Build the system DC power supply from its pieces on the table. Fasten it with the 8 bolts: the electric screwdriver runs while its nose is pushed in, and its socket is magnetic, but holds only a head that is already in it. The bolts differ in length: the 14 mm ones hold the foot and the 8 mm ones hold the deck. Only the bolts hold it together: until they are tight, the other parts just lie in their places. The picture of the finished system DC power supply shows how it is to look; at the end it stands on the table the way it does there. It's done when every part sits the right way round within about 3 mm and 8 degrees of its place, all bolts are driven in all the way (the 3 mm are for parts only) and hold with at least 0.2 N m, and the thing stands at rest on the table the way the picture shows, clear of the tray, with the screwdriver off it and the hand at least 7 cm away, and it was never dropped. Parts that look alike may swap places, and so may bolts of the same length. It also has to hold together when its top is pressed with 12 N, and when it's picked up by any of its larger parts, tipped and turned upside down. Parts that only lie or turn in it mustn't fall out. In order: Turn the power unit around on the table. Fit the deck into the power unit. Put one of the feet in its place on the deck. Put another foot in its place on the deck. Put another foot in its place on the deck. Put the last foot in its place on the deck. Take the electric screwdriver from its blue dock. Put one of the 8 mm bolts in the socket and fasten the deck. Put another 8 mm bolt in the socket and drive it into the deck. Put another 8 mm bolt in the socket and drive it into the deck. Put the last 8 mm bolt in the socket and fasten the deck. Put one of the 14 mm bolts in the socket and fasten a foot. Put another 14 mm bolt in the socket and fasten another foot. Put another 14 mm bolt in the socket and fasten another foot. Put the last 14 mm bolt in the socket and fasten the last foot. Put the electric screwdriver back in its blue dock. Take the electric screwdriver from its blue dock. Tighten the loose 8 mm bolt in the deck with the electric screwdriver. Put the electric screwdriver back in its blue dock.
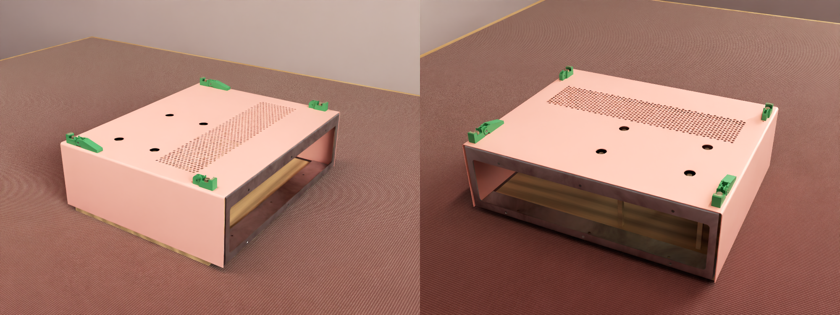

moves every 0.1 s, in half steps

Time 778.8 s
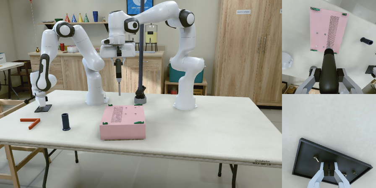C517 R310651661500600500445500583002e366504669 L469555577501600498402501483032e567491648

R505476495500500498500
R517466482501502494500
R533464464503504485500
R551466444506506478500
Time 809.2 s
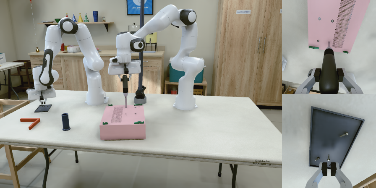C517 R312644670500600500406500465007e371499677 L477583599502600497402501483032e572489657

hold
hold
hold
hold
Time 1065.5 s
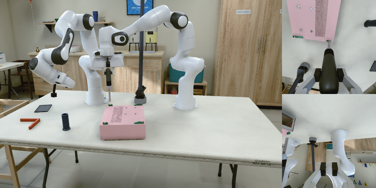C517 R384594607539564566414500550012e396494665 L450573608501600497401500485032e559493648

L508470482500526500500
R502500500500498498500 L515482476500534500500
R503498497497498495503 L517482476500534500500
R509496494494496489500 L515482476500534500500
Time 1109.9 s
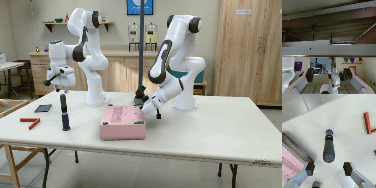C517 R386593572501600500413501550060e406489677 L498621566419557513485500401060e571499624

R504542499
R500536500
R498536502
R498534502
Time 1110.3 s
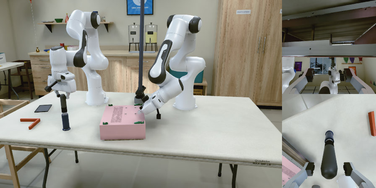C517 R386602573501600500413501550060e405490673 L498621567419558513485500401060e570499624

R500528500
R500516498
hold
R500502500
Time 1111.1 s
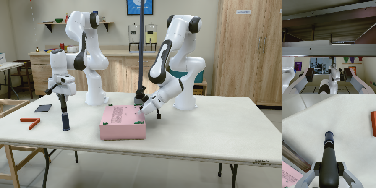C517 R386605572500600500413500550033e404491671 L498621566419557513485500401060e571499624

R500500500500500500467
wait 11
R500494500
R500484500
R500472500
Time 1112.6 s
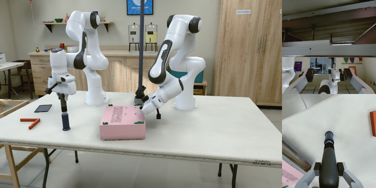C517 R386604572500600500413500550033e404491671 L498621566419557513485500401060e571499624

R502464500
R502460500
R500454500
R500440498
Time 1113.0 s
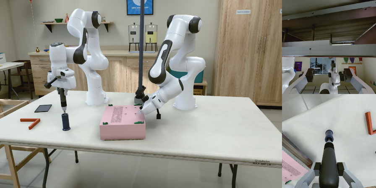C517 R386595573500600500413500550033e406489676 L498621566419557513485500401060e571499624

R500424498
R500414500
R502412500
R509424496
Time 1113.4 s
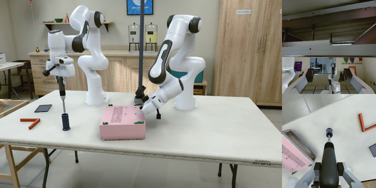C517 R386577572500600499413500550033e409488683 L498621566419557513485500401060e571499624

R521440493
R550466487
R578486483
R597502483
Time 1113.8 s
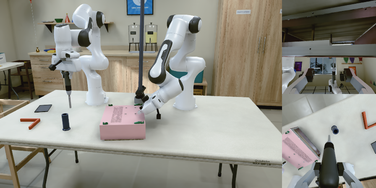C517 R399571570500600500414500550033e411488685 L498621567419557513485500401060e571499624

R599502487
R602502490
R605500494
R604498500
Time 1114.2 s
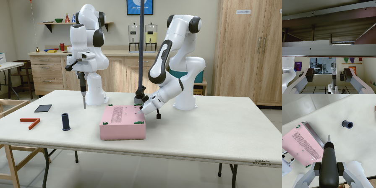C517 R421572568500600500414500550033e413488683 L498621566419558513485500401060e570499624

R601498505
R601498511
R601498515
R599496515
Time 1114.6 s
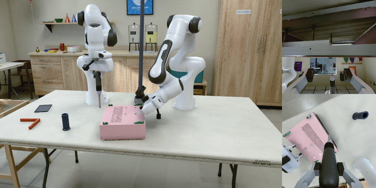C517 R443572570500600500414500550033e415488683 L498621566419557513485500401060e571499624

R598496516
R599498512
R601500505
R598502499
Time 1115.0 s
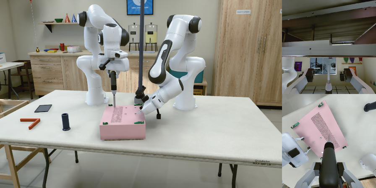C517 R465572572500600500414500550033e418489679 L498621566419558513485500401060e571499624

R591500497
R569506497
R545514499
R520524500
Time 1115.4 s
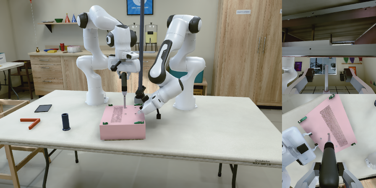C517 R478574572500600500413500550033e419491672 L498621567419558513485500401060e570499624

R506530501 L500500500
R498530500
R498524500
R498514502
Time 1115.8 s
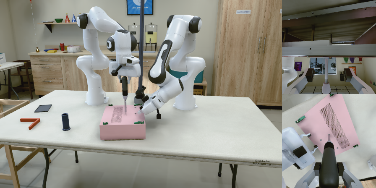C517 R478581572500600500413500550033e419492670 L498621567419557513485500401060e571499624

hold
hold
hold
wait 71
R500500498
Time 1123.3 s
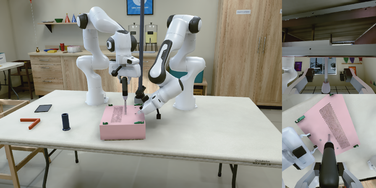C517 R478581572500600500413500550033e419492670 L498621567419557513485500401060e570499624

R497504497
R498506498
R500504500
R502502500
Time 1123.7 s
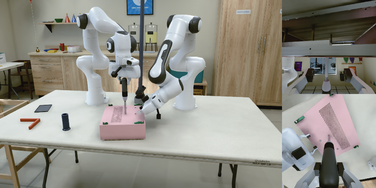C517 R478582572500600500413500550033e419492669 L498621567419557513485500401060e570499624

R500502500
hold
hold
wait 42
R500500500
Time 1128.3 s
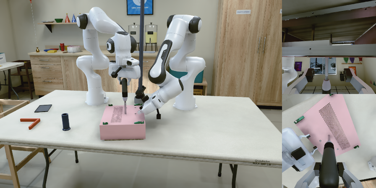C517 R478582572500600500413500550033e419492669 L498621567419557513485500401060e570499624

hold
R500502502
hold
hold
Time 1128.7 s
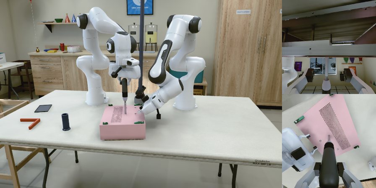C517 R478582572500600500413501550033e419492669 L498621567419557513485500401060e570499624

R500502500
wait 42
R500504500
R500506500
R500506500
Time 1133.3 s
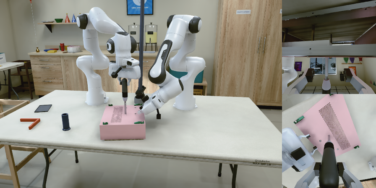C517 R478583572500600500413500550033e419492669 L498621567419557513485500401060e570499624

R500506500
hold
R500506500
hold
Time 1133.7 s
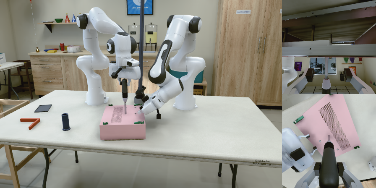C517 R478583572500600500413500550033e419492669 L498621567419557513485500401060e570499624

R500504500
hold
R500506500
hold
hold
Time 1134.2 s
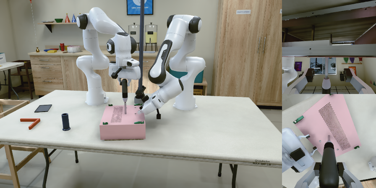C517 R478584572500600500413500550033e419492668 L498621567419557513485500401060e570499624

hold
R500506500
hold
hold
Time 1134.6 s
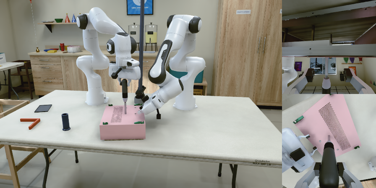C517 R478584572500600500413500550033e419492668 L498621567419557513485500401060e570499624

R500506500
hold
hold
R500506502
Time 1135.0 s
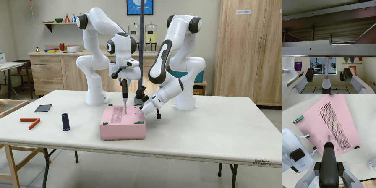C517 R478584572500600500413500550033e419492668 L498621567419557513485500401060e570499624

hold
hold
R500506500
hold
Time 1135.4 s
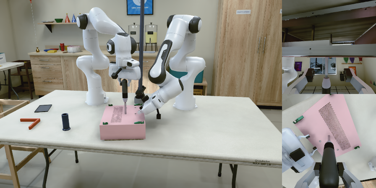C517 R478584572500600500413500550033e419492668 L498621567419557513485500401060e570499624

hold
hold
hold
R500506500
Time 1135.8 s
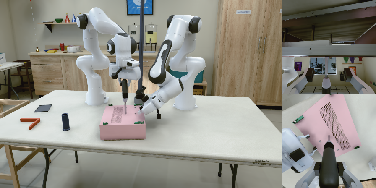C517 R478584572500600500413500550033e419492668 L498621567419557513485500401060e570499624

hold
hold
hold
hold
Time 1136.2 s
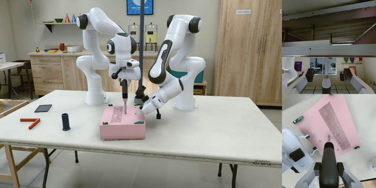C517 R478584572500600500413500550033e419492668 L498621567419557513485500401060e570499624

R500506500
hold
hold
hold
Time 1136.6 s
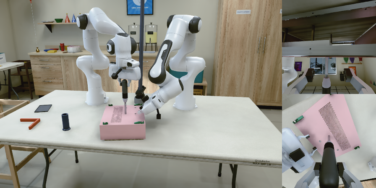C517 R478584572500600500413500549033e419492668 L498621567419557513485500401060e570499624

hold
hold
hold
hold
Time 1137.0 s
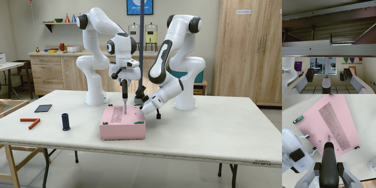C517 R478584572500600500413500550033e419492668 L498621567419557513485500401060e570499624

Re507500503
hold
hold
hold
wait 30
